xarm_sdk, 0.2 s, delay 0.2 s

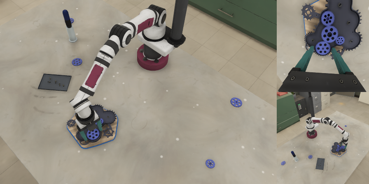R 528 120 50, -2 1 -100, -98 18 2, 63. Camera 731 574 1024, -42 -39 -82, -68 73 0
arm.set_servo_cartesian([528.0, 120.3, 50.0, 178.8, 0.1, -100.6])
arm.set_gripper_position(670)

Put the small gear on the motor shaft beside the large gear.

arm.set_servo_cartesian([528.5, 119.8, 58.9, 178.8, 0.2, -100.6])
